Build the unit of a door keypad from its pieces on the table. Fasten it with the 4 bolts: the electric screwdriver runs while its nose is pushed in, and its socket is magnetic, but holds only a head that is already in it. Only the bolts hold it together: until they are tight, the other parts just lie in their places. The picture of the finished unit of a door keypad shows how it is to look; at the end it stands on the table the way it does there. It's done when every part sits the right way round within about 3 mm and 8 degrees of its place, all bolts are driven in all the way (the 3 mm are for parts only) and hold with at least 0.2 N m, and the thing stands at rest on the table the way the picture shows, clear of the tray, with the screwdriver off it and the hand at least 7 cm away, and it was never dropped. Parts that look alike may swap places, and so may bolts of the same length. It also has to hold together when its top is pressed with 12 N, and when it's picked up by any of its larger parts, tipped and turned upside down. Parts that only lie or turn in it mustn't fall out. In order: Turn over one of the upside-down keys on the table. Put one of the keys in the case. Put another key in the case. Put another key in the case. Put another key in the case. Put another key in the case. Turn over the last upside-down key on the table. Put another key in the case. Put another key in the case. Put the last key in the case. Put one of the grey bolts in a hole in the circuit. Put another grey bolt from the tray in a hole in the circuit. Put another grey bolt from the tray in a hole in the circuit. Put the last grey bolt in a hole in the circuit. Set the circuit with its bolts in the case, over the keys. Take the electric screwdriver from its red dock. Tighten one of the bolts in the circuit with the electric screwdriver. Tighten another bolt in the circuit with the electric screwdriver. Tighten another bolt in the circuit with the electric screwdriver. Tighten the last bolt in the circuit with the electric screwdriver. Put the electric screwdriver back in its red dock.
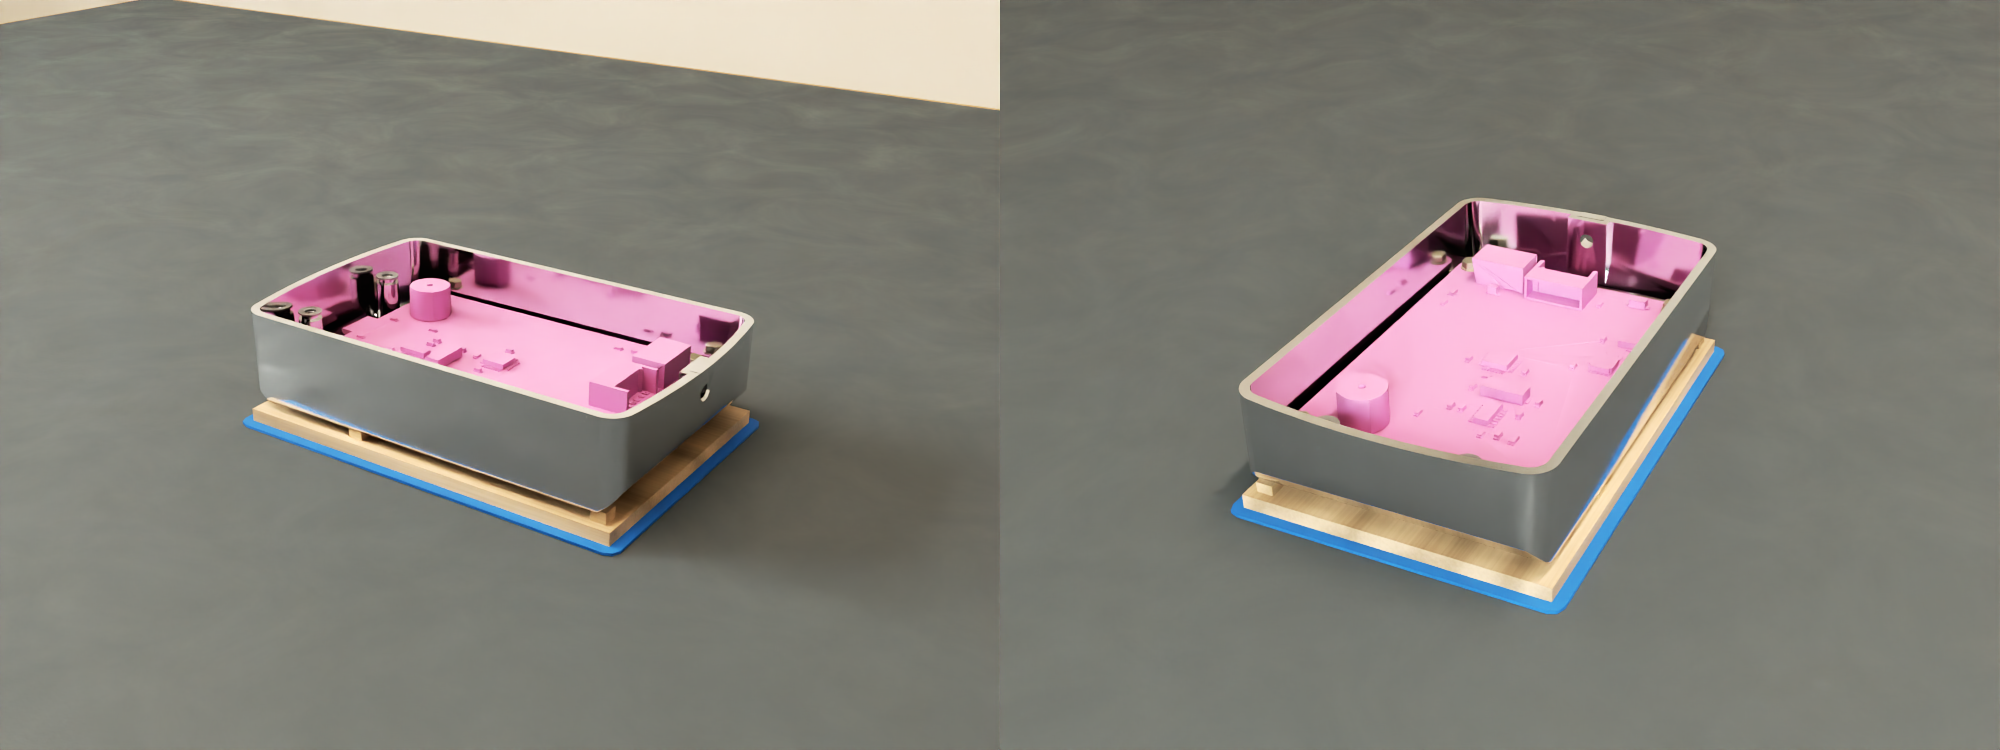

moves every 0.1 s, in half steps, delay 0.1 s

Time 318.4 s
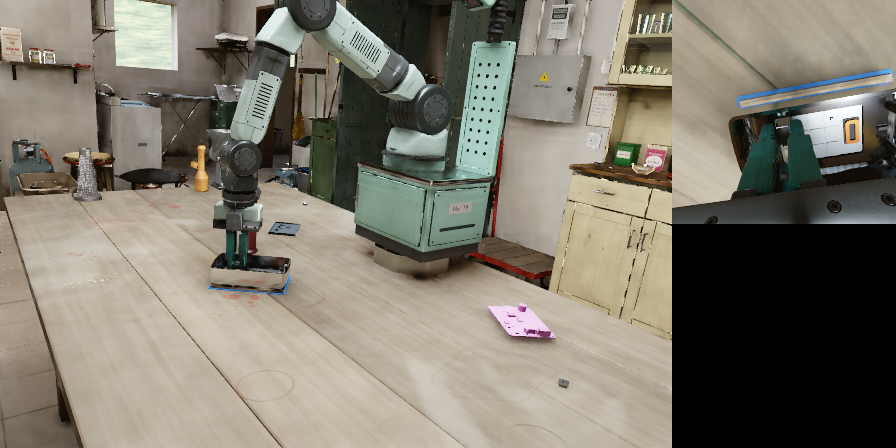C515 R454598506500600500600500496014e482464520

hold
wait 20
R500502500
R500508500
R500514503
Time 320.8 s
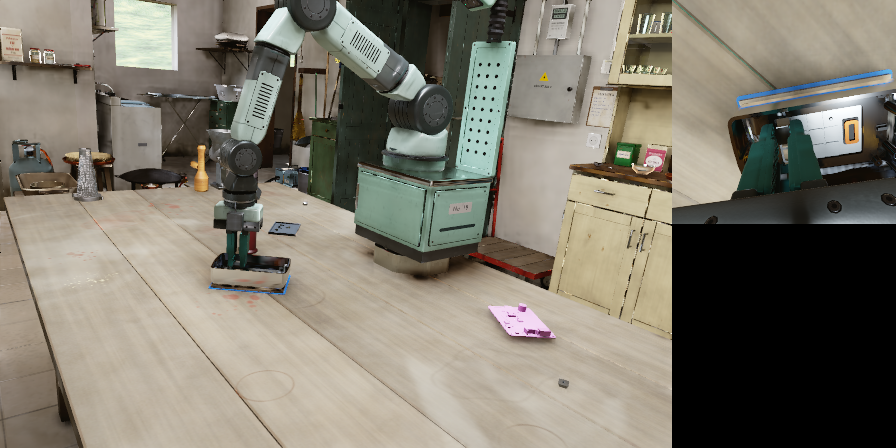C515 R454599506500600500600500497014e481464520

R500514503
R500512500
hold
hold
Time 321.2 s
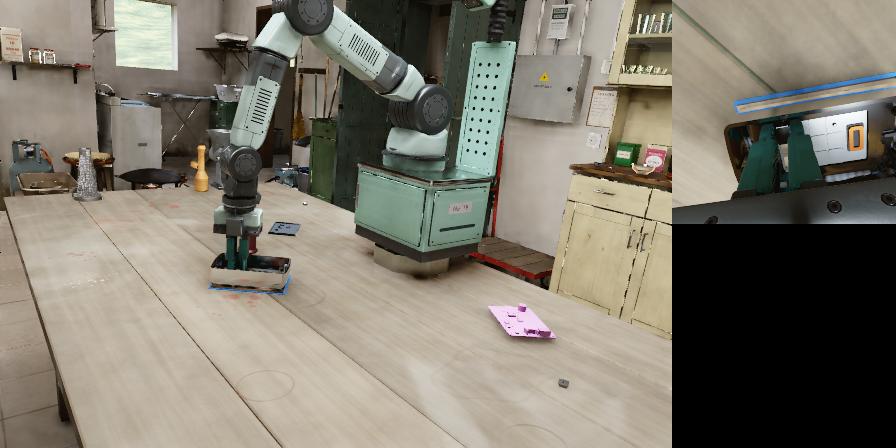C515 R454601506500600500600500497014e480466519

hold
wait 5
R500500500500500500514
R500500500500500500505
hold
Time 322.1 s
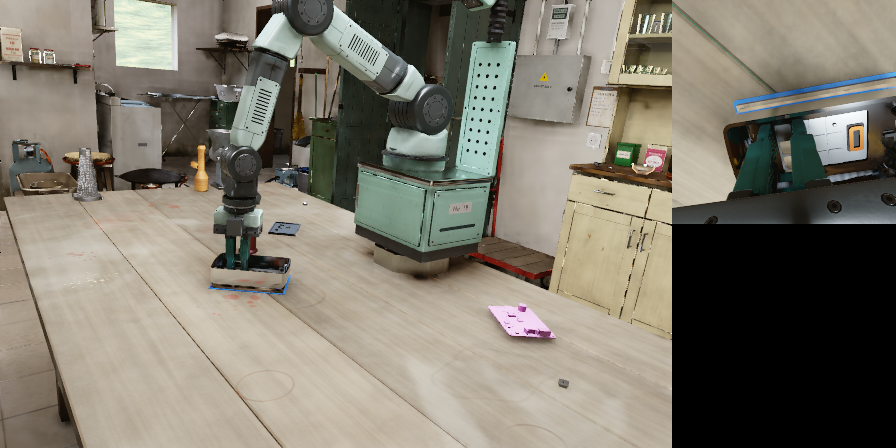C515 R454601506500600500600500497028e480466519

hold
hold
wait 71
R500496500
R500484500
